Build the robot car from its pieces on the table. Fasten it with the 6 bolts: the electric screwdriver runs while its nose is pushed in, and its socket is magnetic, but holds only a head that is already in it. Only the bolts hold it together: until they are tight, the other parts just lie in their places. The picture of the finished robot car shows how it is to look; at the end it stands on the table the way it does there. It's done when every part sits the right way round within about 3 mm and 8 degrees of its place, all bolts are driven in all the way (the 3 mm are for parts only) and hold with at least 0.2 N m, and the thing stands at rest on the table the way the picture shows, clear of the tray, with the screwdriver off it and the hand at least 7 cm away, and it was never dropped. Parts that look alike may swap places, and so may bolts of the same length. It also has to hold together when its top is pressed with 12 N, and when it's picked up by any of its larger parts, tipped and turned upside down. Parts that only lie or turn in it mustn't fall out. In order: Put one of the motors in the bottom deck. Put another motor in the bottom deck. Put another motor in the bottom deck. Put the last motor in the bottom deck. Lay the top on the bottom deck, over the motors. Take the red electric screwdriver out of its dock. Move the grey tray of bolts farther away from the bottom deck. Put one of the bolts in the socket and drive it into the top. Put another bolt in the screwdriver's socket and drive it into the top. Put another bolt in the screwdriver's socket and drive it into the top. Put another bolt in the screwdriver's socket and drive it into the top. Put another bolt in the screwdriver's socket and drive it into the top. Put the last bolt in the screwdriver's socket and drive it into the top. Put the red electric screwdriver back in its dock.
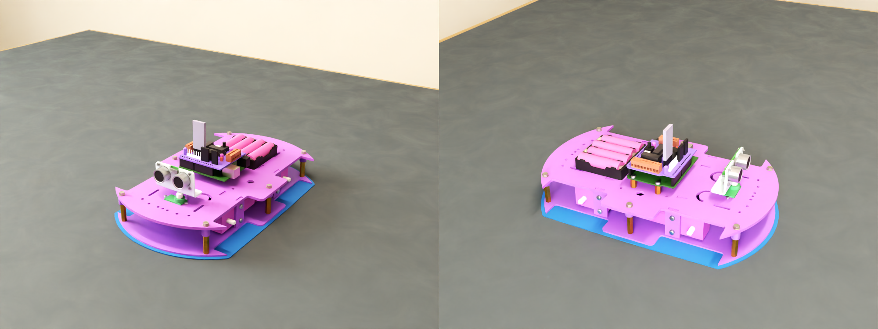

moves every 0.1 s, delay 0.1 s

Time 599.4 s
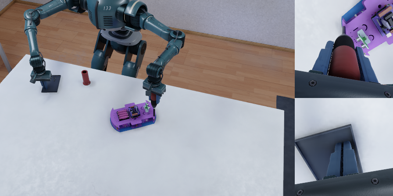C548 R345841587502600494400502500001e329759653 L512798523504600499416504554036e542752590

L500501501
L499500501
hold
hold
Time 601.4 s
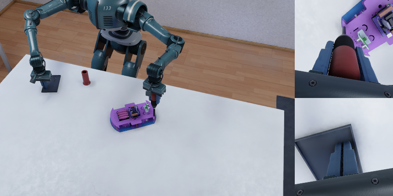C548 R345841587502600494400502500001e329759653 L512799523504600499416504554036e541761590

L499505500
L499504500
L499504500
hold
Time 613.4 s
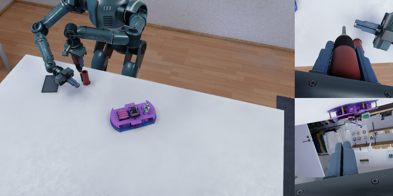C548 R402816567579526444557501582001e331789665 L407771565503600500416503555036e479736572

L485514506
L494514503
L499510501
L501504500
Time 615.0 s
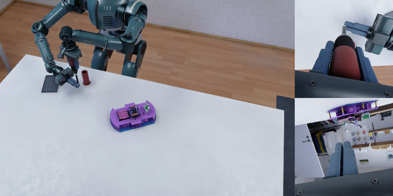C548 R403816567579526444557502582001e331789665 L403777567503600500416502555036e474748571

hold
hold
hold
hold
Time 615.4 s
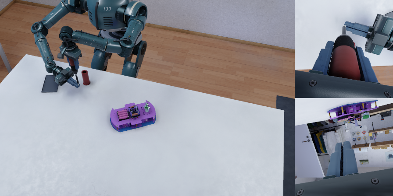C548 R403816567579526444557502582001e330789665 L403777567503600500416502555036e473750571

hold
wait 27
L499501501
L498503501
R500499500 L499506501
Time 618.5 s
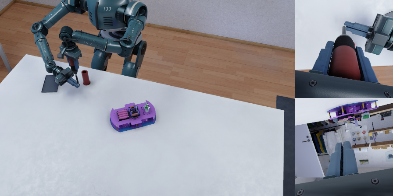C548 R403816567579526444557502582001e330789665 L403778567503600500416502555036e473750571

L499507500
L500506500
L500503500500501500500
L500501500500507500500
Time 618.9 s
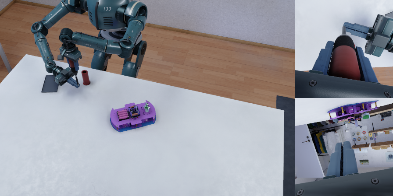C548 R402816567579527444557502582001e330789665 L402780567503600500416502555036e473751571

L500500500500515500500
L500500501500519500500
L500500501500519500500
L500500501500519500500
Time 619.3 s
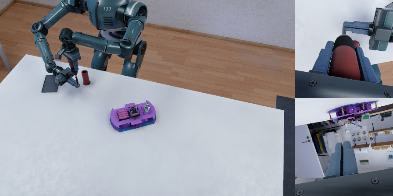C548 R402816567579527444557502582001e330789665 L402780567503600499430502571036e473752571

L501500500500519500500
L501500499500519500500
L501500498500516500500
L500500499500503500500
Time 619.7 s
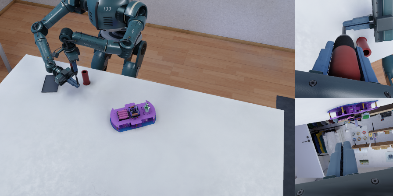C548 R403816567579527444557502582001e330789665 L403780567502600499452502588036e473752571

L499500499500489500500
L498500500500482500500
L498500501499481500500
L499500502499481500500
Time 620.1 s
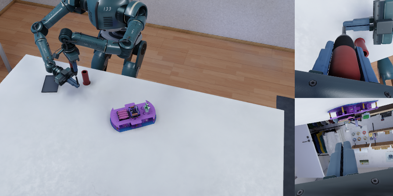C548 R402816566579527444557502582001e330789665 L402780567503600500440502580036e473752571

L500500502500481501500
L501500501500481501500
L501499501500481501500
L501500500500481500500
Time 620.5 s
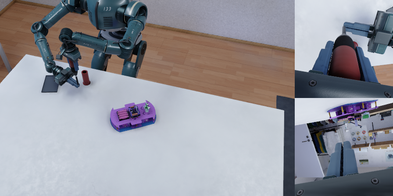C548 R403816567579526445557502582001e330789665 L402780567503600499420503560036e473752571

L500500500501481500500
L500500499501481500500
L500500500500481500500
L499500501500481500500
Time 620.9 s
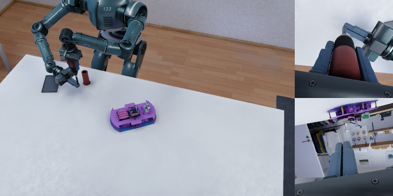C548 R403816567579526444557502582001e330789665 L402780567503600501406502535036e473753571

L499500501500481500500
L500499501500481500500
L501499501500483500500
L501499501500489500500
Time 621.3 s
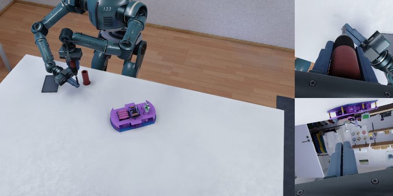C548 R403816567579526445557502582001e330789665 L402781568503600501400503508036e473754571

L500500500
hold
hold
Le491524503
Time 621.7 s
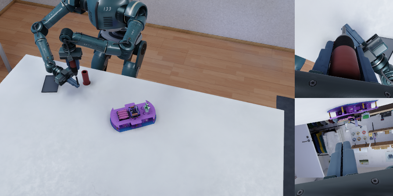C548 R403816567579526444557502582001e330789665 L402781567503600501400503501036e473754571

Re500500500
Le497511501
hold
hold
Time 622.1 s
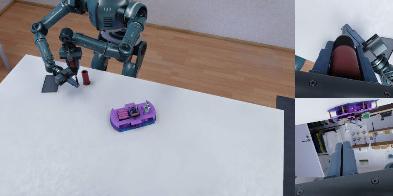C548 R403816567579526444557502582001e330789665 L402781568502600501400502502036e471759572

hold
hold
hold
R500501500500500500514
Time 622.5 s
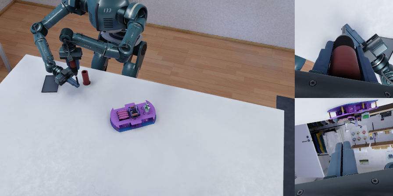C548 R402816567579526444557502582001e329790665 L402781568503600501400503502036e470760572

R500500500500500500511
Le503496499
L500498500
hold
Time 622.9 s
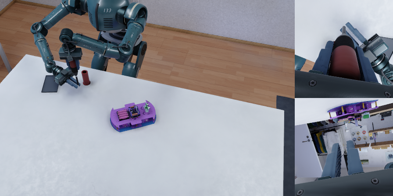C548 R402816567579526444557502582012e329790665 L402781568503600501400503502036e470759572

Le503495499
L500498501
L501495500e504491499
L500493501
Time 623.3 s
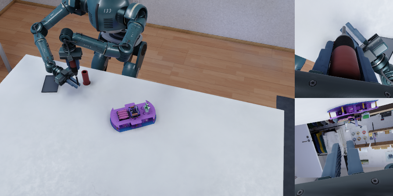C548 R402816567579526444557502582012e329790665 L402780568503600501400503502036e471757572

L500492500e503488500
L500492500
L500492500e502491500
hold
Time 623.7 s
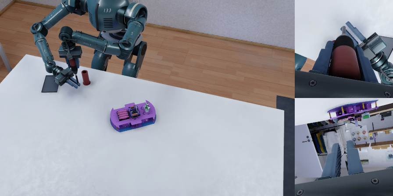C548 R402816567579526444557502582012e330789665 L402777568503600501400503502036e472753572

L500499500
hold
R500500500
hold
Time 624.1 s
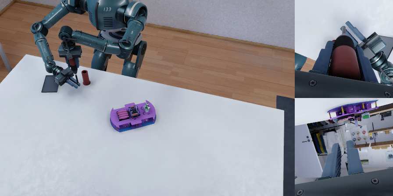C548 R403816567579526444557502582012e330789665 L402777568503600501400503502036e472753572

hold
hold
hold
hold
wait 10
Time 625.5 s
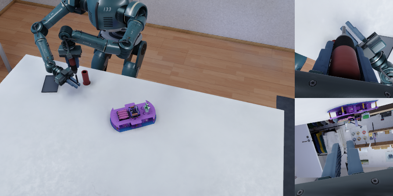C548 R402816567579526444557502582012e330789665 L402777568503600501400503502036e472753572

hold
hold
hold
hold
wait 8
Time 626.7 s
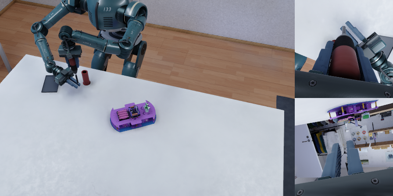C548 R402816567579526444557502582012e330789665 L402777568503600501400503502036e472753572

hold
hold
hold
hold
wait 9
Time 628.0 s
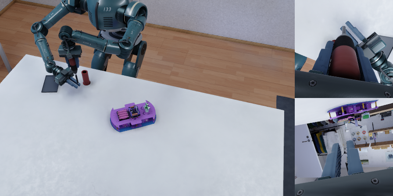C548 R402816567579526444557502582012e330789665 L402777568503600501400503502036e472753572

hold
hold
hold
hold
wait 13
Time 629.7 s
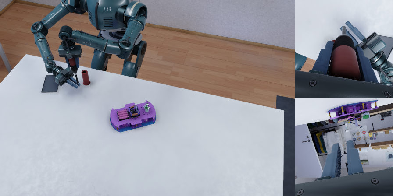C548 R402816567579526444557502582012e330789665 L402777568503600501400503502036e472753572

hold
R499499501 L502498499
R491498507 L508496496500502500500e510494498
R482496512502503500500e487494516 L516494491500505500500e519488497
R478498514508510498500 L528500483500509500500e533484497
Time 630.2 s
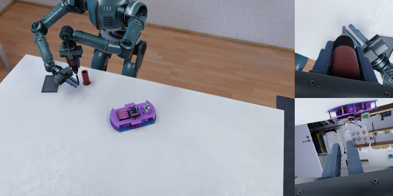C548 R400815568579527444558501582012e329788666 L404776566503600501400503504036e473752571

R479503514514516496500 L538507476500511500500e543485498
R480501511517521495500 L543507473500512500500e546484500
R483504511519523494500 L544508474500513500500
R483506511520524494500 L543509473500513500500e538502502
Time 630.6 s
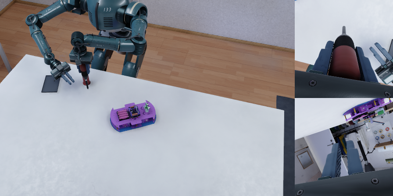C548 R391816573565535432576482563012e321781674 L420779556503600501402502520036e489745570

R482507511520524494500 L543510473500513500500
R481507511520525495500 L543510474500513499500
R481508512521525495500 L543509474500513499500
R482507512521524495500 L542509474500513500500
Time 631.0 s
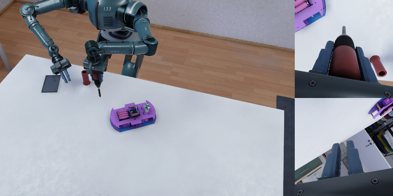C548 R383819578543551425589462525012e317762673 L438784545503600500408503539036e504748571

R482507513520524495500 L539510476500512500500
R483506514520524495500 L529514481499510500500
R483506514520525495500e509473491 L519517487500507500500
R483507514520524495500e505485496 L509516494e506503502
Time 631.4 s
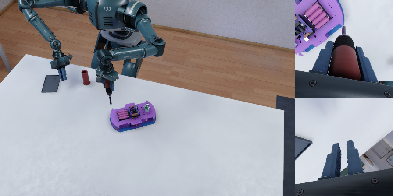C548 R374822585519572433584453474012e321743667 L453790535503600500416502554036e515752574

R483508516521524494500e501495499 L503511498
R484505516520524494500e498502501 L500503500499500500500
R485507518521524494500e499505501
R485507518521524494500 L500500500
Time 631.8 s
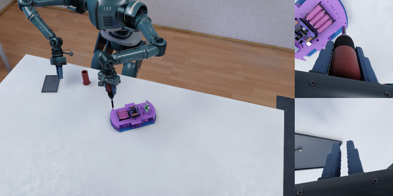C548 R367825591507586449567459439012e321742668 L454794535503600500416502554036e516751574

R486506517520524494500
R486504517520525495500
R486505519520524495500
R487504518520523494500
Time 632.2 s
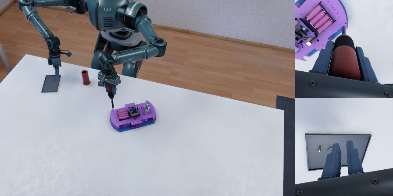C548 R361828599501597476537477410012e322741666 L454794535503600500416502554036e516752574

R488506517518522495500
R491510514515518496500
R494515510511513497500
R497515505506508498500
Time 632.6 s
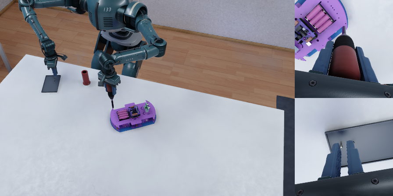C548 R356832606505600499508498400012e322743665 L454794535503600500416502554036e516752574

R499513503
R499508501
hold
hold
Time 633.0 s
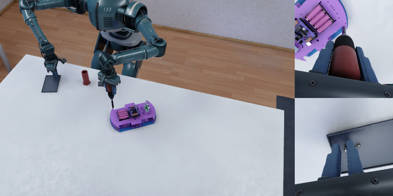C548 R356836607506600502503502400012e323746663 L454794535503600500416502554036e516752574

hold
hold
hold
hold
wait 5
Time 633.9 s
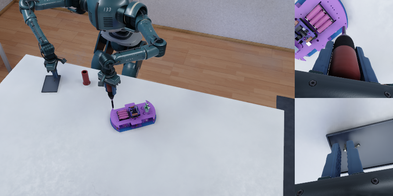C548 R356836607506600502503501400012e323746663 L454794535503600500416502554036e516752574

hold
hold
hold
hold
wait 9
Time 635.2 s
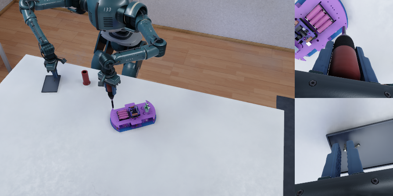C548 R356836607506600502503501400012e323746663 L454794535503600500416502554036e516752574

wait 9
R500501500500500500503
R501504500
R501508500500499500497
R501509500
